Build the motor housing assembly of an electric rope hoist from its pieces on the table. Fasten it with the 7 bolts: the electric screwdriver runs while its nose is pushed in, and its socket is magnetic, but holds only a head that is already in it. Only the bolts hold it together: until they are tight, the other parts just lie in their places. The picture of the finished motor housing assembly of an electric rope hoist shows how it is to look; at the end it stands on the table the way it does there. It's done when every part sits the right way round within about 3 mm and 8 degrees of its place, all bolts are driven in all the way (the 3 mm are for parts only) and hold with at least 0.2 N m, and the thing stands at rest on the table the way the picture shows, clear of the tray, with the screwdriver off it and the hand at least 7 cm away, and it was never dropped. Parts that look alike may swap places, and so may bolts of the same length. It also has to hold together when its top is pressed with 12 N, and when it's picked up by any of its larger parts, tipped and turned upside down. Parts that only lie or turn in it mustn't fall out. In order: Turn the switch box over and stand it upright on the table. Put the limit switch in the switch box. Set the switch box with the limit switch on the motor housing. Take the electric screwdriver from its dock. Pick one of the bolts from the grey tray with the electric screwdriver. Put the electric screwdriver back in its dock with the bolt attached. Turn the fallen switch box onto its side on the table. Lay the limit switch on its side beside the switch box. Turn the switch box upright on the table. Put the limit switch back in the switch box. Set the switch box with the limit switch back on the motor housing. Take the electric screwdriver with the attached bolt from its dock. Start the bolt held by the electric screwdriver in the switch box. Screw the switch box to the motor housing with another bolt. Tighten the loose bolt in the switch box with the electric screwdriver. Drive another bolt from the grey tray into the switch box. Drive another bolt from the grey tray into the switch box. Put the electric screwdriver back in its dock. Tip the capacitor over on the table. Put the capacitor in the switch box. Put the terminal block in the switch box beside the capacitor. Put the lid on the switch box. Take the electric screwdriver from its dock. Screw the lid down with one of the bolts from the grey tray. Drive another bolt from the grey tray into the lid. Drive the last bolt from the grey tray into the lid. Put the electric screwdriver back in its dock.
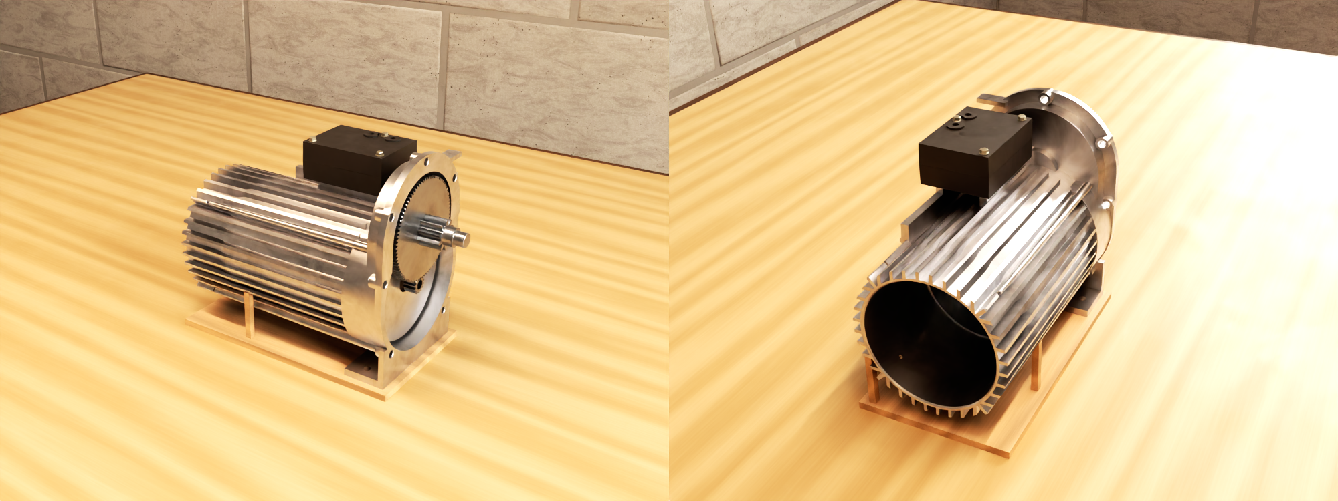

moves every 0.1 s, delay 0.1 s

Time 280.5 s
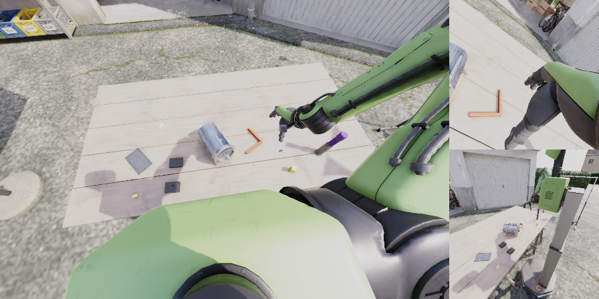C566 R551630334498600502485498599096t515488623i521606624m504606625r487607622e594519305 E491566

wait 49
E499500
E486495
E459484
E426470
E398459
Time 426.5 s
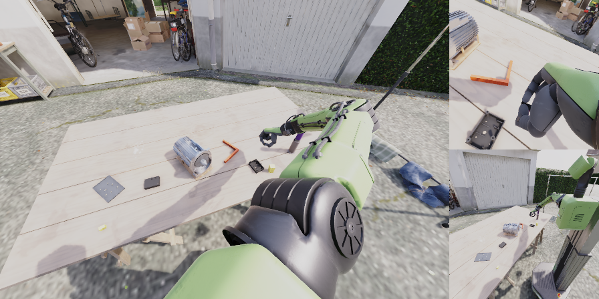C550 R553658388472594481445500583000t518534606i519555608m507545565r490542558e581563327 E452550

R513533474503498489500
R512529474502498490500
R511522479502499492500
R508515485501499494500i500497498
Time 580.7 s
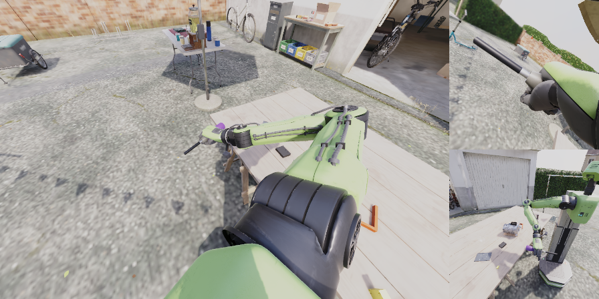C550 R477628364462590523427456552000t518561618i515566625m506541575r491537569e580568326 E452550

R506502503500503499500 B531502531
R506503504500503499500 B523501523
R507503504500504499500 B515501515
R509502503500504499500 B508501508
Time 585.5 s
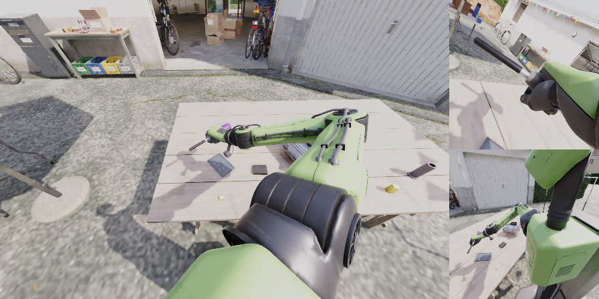C550 R482632370468591526433459561000t518561618i515566625m506541575r491537568e580570326 E452550

R501500500501499499500
R502501502504497497500
R502503504507494496500
R503505505509492495500
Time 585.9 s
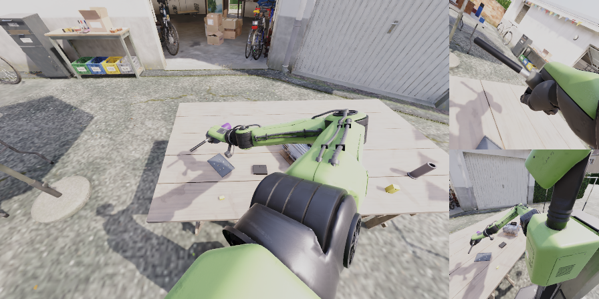C550 R483633371470591529429458557000t518561618i515566625m506541575r491536568e581570326 E452550

R504506506511491494500
R503506506511491494500
R503506506511491494500
R503506506512491494500
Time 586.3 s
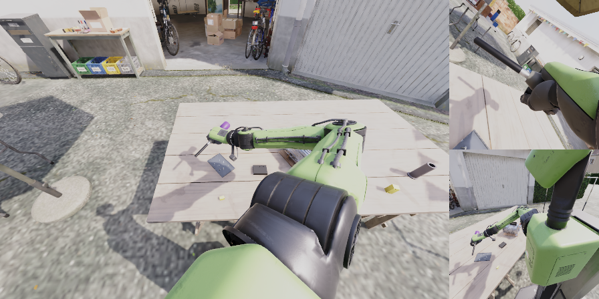C550 R485636374472588539419457540000t518561618i515566625m506541575r491536568e581576323 E452550

R503505505512492494500
R502505505512492494500
R502505505512492494500
R502505505512492494500
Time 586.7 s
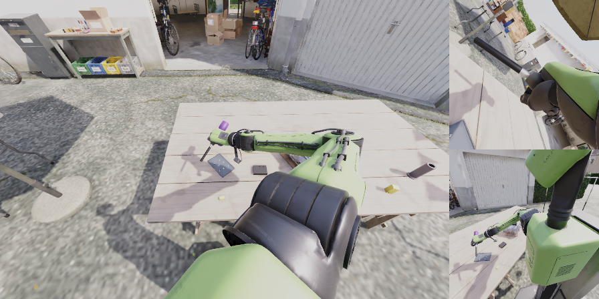C550 R486640378474581552411459521000t518561618i515566625m506541575r491536568e582583320 E452550

R501505504512492494500
R501505504512493494500
R501505504513493495500
R501506505513493495500
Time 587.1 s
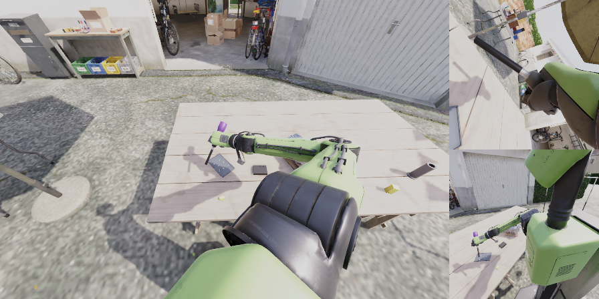C550 R487642380474573564407464503000t518561618i515566625m506541575r491536568e581588317 E452550

R501506504513493495500
R501506503513493494500
R501505503513493494500
R500505503513494495500
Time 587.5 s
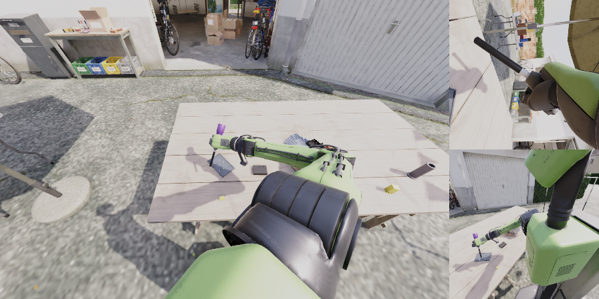C550 R488645383472560575405473486000t518561618i515566625m506541575r491536568e580594313 E452550

R500504503513494495500
R500504502514494495500
R500504501514495495500
R500504501514495495500
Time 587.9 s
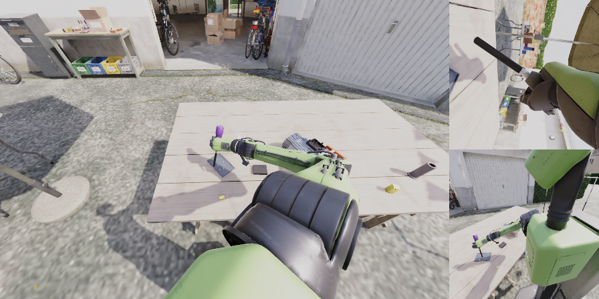C550 R488646385469545583405485473000t518561618i515566625m506541575r491536568e579599311 E452550

R499504501514495495500r499502495
R499504500514496495500
R499504500514496495500
R499503500514496496500
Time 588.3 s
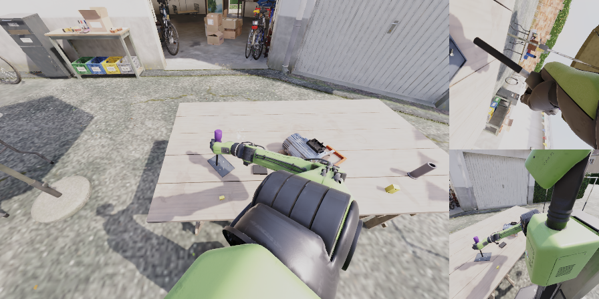C550 R487648386466528589407499464000t518561618i515566625m506541575r490536568e577604307 E452550

R499502499513496496500
R499502498510497496500
R500501499506499498500
R500500499
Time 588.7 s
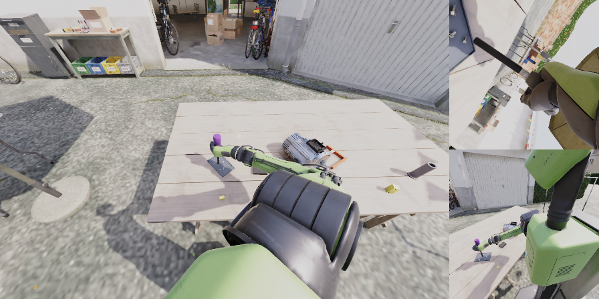C550 R487649386462514592409511461000t518561618i515566625m506541575r490536568e574608304 E452550

hold
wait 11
R500499500500500500500
hold
R500499499
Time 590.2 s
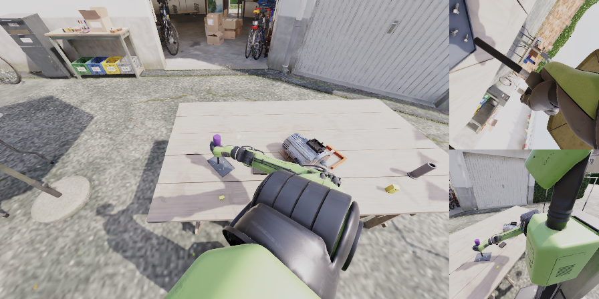C550 R487649386462512592409511461000t518561618i515566625m506541575r490536568e574609304 E452550

hold
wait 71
R499494501
R496485504
R492475507499499500500
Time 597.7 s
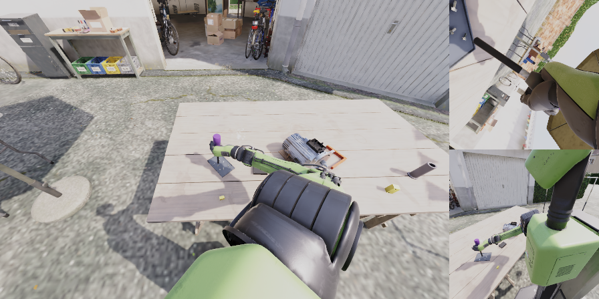C550 R486647387462513592409511461000t518561618i515566625m506541575r490536568e574609304 E452550

R489466508
R487460508500499500500
R486458507500499500500
R488462504500499500500
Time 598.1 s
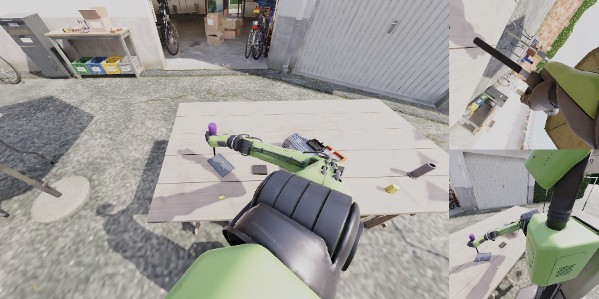C550 R481632391460513591409511459000t518561618i515566625m506541575r490536568e576601312 E452550

R490468501
R493478500500499500500
R497490500
hold
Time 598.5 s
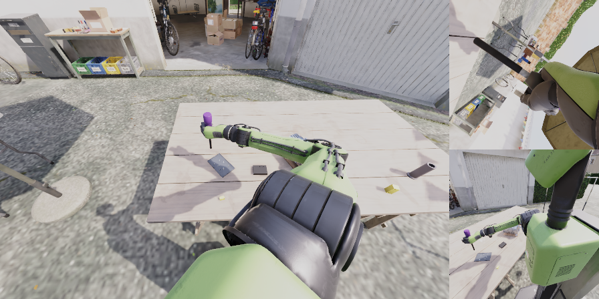C550 R477621392459512590410512458000t518561618i515566625m506541575r490536568e576593318 E452550

hold
R500499499
hold
R500504499
R500512499e500512500
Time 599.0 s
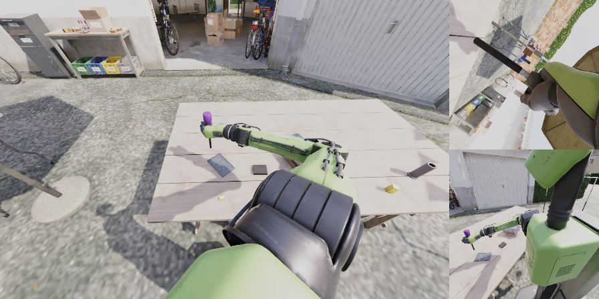C550 R477621392459512590410512458000t518561618i515566625m506541575r490536568e576593318 E452550

R500520500e500519501
R500524500e501524501
R500525500e501525502
R499523499e501523503
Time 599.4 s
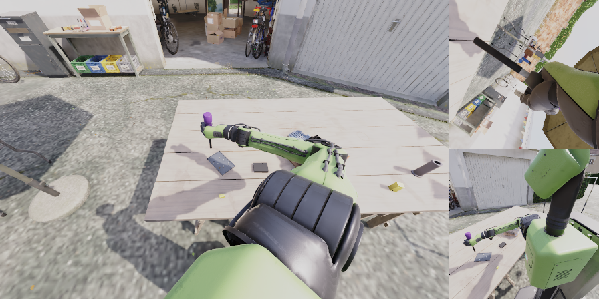C550 R477622392459512591410511458000t518561618i515566625m506541575r490536568e576594318 E452550

R499519499e501519503
R499512500
hold
hold
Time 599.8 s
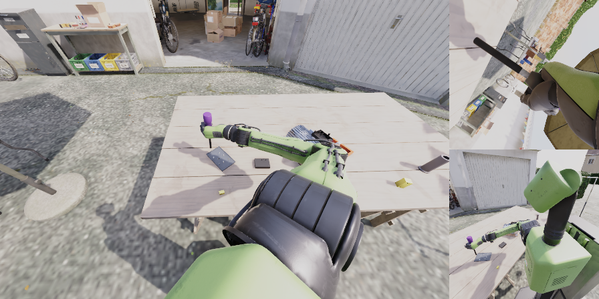C550 R477621392459512590410512458000t518561618i515566625m506541575r490536568e576593318 E452550

hold
hold
hold
hold
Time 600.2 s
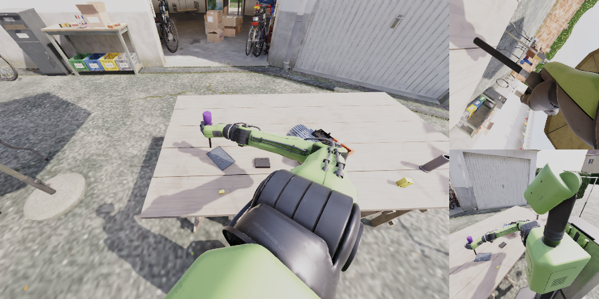C550 R477620392459512590410512458000t518561618i515566625m506541575r490536568e576593319 E452550

R501503499
R500510499e500509500
R500518499e501518501
R500523500e501523502
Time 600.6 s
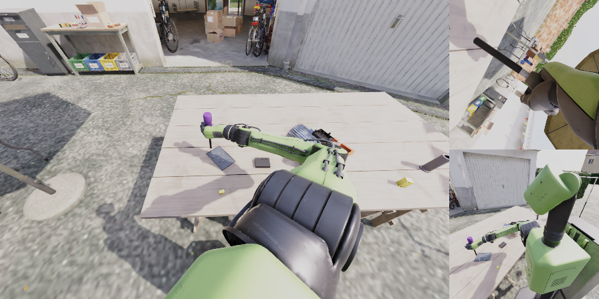C550 R477621392459512590410512458000t518561618i515566625m506541575r490536568e576593318 E452550

R500525500e501525501
R500524499e501524502
R499520499e501520503
R499513500e501513503
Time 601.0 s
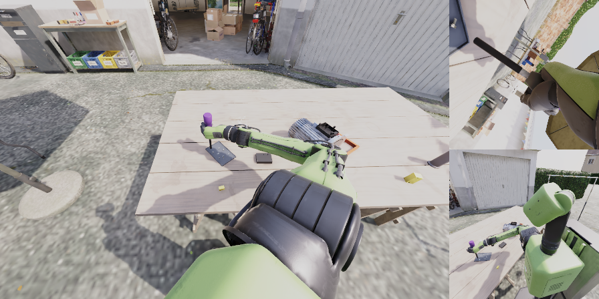C550 R477622391459512591410511458000t518561618i515566625m506541575r490536568e576594317 E452550

hold
hold
hold
hold
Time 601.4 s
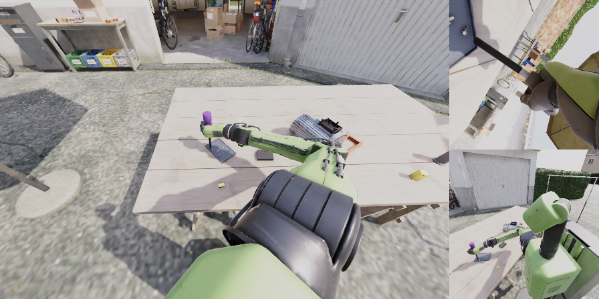C550 R477620392459512590410511458000t518561618i515566625m506541575r490536568e576593318 E452550

hold
hold
hold
hold
hold
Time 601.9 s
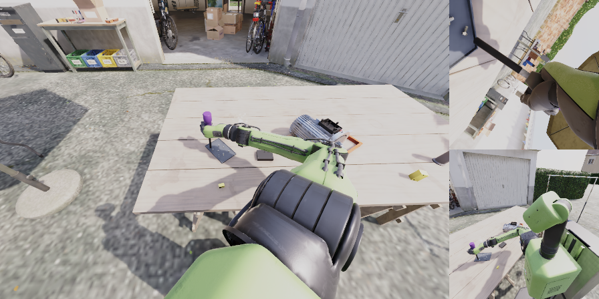C550 R477621392459512590410512458000t518561618i515566625m506541575r490536568e576593318 E452550

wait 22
R501500500499501499500
R502503502499504499500
R502505503499505500500
R501503501499503500500
R500500500
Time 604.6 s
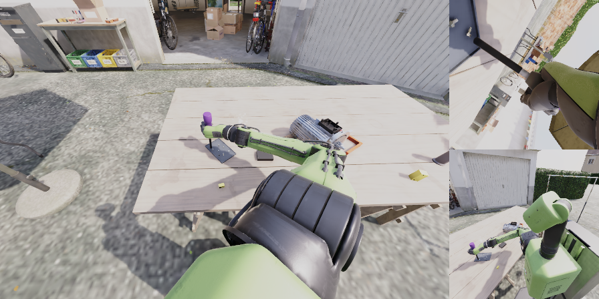C550 R478622393463513592408512462000t518561618i515566625m506541575r490536568e576595317 E452550

hold
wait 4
R500500499
R501502499
R501503500499501500500
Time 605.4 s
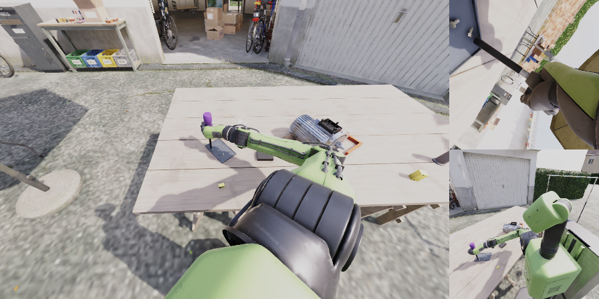C550 R478623393464513592408512463000t518561618i515566625m506541575r490536568e575596317 E452550

hold
hold
hold
hold
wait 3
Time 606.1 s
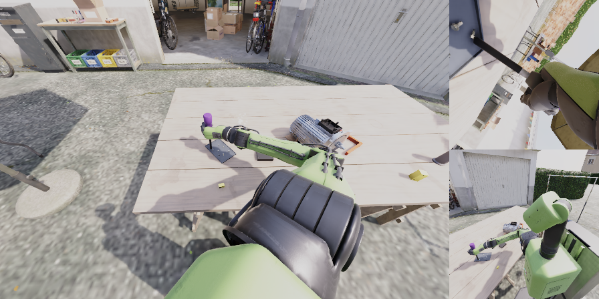C550 R478624393465513593408511464000t518561618i515566625m506541575r490536568e575597316 E452550

R500500499
R500501499
R500502499
hold
hold
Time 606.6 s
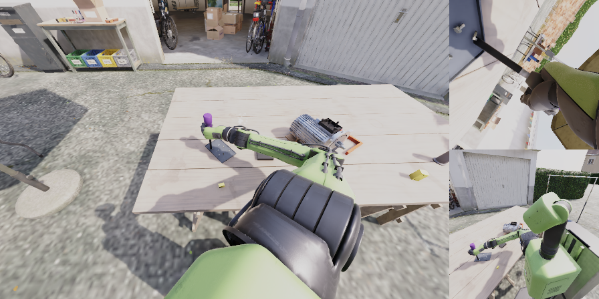C550 R478623393465513593408511463000t518561618i515566625m506541575r490536568e575597316 E452550

hold
R500500499500501500500
hold
hold
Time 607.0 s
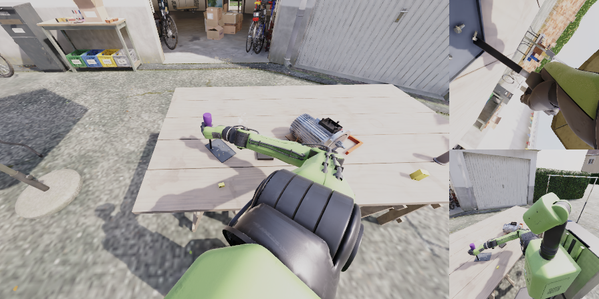C550 R478623393466513593407512464000t518561618i515566625m506541575r490536568e575597316 E452550

hold
R500500500
hold
R500501499500499500500
hold
Rr500502495
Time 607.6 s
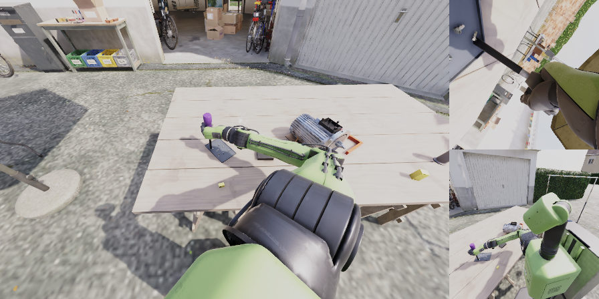C550 R478623393465513593408511463000t518561618i515566625m506541575r490536568e575597316 E452550

hold
hold
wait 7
R499497499500499500500
R497490498500496500500
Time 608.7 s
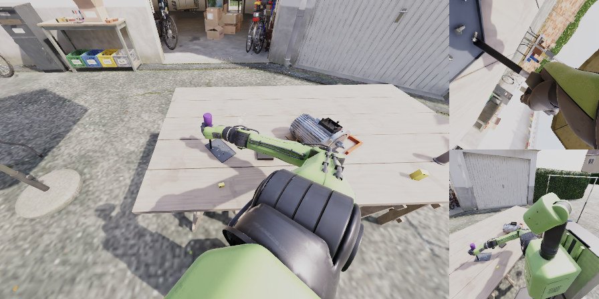C550 R478623393465513593408511463000t518561618i515566625m506541575r491536568e575597317 E452550

R497488497500496500500
hold
R499498499500499500500
hold
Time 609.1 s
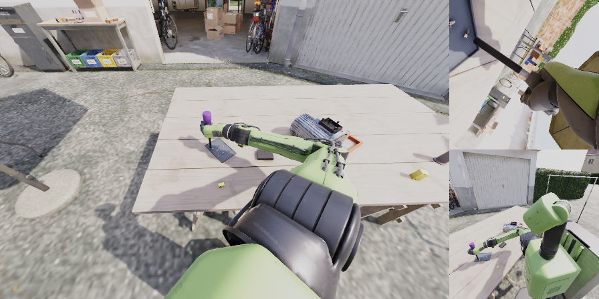C550 R477620392461513591409512460000t518561618i515566625m506541575r491536568e576593319 E452550

hold
R500499499
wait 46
R501500501499501500500
R501501502499502500500
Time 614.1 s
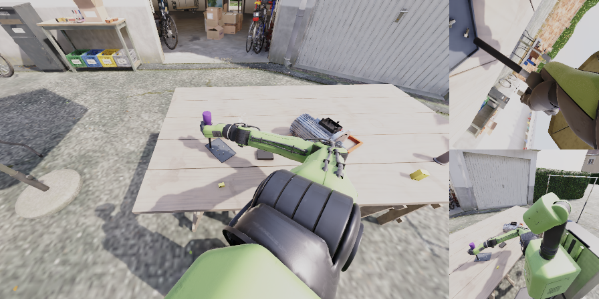C550 R477620392461513591409512459000t518561618i515566625m506541575r491536568e576593318 E452550

R501503501499502499500
R501504500499502499500
R501502500
hold
